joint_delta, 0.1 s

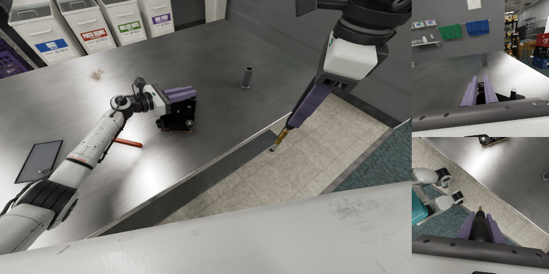R joints 99 63 -73 125 -72 108 13, 340 -260 219, 0 0 -100, 79 -62 0, 34. L joints 41 15 -38 64 -76 43 -73, 641 -36 74, 40 -89 -20, -91 -41 1, 17. Torso joints 285. Camera 140 -12 482, 55 -9 -83, -17 -99 0

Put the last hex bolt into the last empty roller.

R501499501500501501501490 L508547474563475488630500
